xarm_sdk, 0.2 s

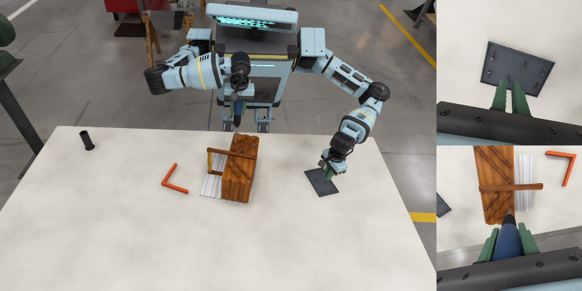R 379 -67 1094, 0 0 -100, 1 -100 0, 34. L 466 343 820, 0 0 -100, -93 -37 0, 11. Base. Camera 1283 -98 1823, -70 -4 -71, -5 100 0
right.set_servo_cartesian([379.0, -66.8, 1093.7, -179.9, 0.0, 0.4])
right.set_gripper_position(263)
left.set_servo_cartesian([465.6, 343.1, 819.7, 179.9, 0.0, -68.1])
left.set_gripper_position(83)
base.move(0.0, 0.0, 0.0)

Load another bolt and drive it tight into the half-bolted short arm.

right.set_servo_cartesian([378.2, -70.0, 1093.7, -179.8, 0.1, 0.4])
right.set_gripper_position(4)
left.set_servo_cartesian([465.5, 342.9, 819.8, 179.9, 0.0, -68.1])
base.move(0.0, -0.1, 0.0)
